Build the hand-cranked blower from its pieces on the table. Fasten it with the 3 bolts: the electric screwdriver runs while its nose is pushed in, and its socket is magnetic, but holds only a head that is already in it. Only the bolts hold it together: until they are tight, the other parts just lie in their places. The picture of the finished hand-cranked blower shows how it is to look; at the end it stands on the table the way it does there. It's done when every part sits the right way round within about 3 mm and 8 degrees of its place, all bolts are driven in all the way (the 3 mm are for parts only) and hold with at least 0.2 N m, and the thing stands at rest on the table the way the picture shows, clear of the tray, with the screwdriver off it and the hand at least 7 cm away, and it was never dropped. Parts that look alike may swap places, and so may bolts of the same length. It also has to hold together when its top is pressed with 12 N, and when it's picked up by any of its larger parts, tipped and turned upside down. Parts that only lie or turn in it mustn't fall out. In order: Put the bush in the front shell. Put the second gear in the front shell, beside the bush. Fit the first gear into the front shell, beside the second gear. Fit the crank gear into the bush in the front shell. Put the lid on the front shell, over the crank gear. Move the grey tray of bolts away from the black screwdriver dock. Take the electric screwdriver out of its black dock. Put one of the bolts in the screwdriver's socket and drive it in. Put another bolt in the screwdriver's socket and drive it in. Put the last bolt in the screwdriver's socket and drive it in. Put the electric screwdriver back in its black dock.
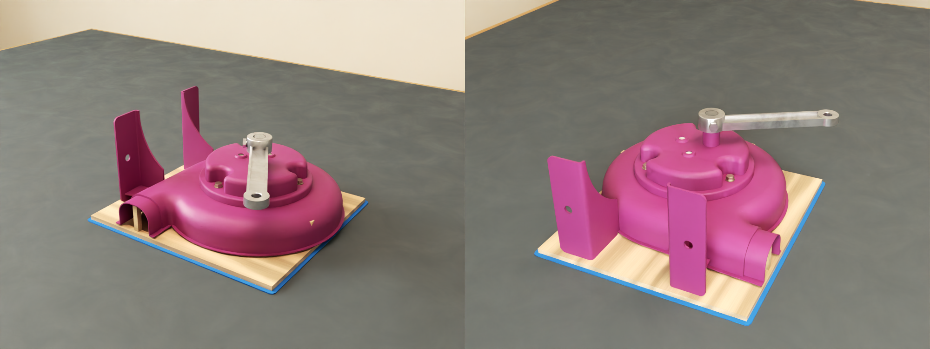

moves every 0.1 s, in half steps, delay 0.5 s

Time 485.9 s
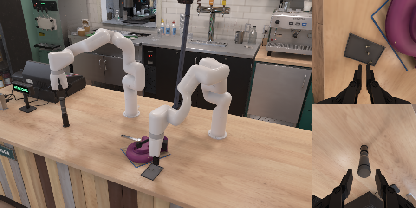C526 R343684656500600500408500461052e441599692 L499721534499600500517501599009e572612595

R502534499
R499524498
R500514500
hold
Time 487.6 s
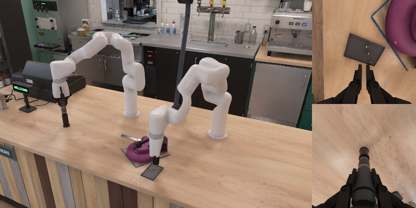C526 R343697656500600500408499460032e438600689 L499721534499600500517501599009e572612595

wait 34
L500500500500496500500
L500498500500484500500
L499498498500468500500
L499498498500446500500
L502502499500428500500
L502502499500424500500
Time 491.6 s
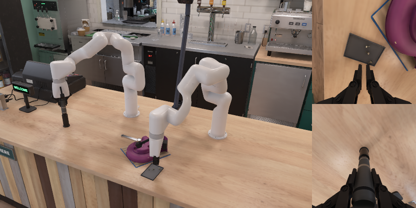C526 R343697656500600500408500460032e438600689 L499721534499600500516500599009e572612595

L502500499500422500500
L500500500500422500500
L501500502500424500500
L500500500500424500500
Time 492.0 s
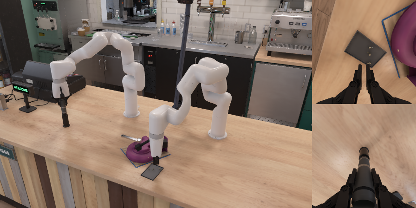C526 R343697656500600500408500460032e438600689 L499721533499600500478500598009e571612596

L500500500500426500500
L500500500500442500500
L499502503500458500500
L491504509504474500500
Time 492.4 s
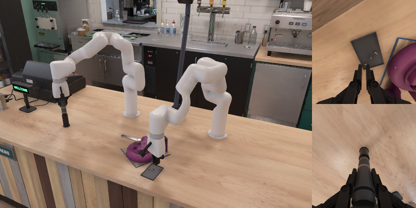C526 R343697656500600500408500460032e438600689 L499721533499600500428500569009e570612598

L480506518508480498500
L470506525512478498500
L464508530515474499500
L468518526514476497500
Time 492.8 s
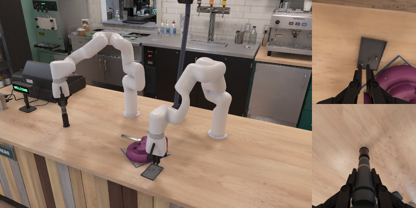C526 R343697656500600500408500460032e438600689 L499721533499600499405500530009e568612599

L475526525512480496500
L488534516
L497532504
L502522499
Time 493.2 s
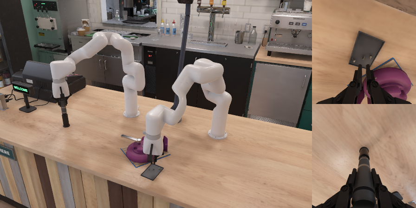C526 R343697656500600500408500460032e438600689 L494722538500600508401499513009e565615598

L500508500
hold
hold
hold
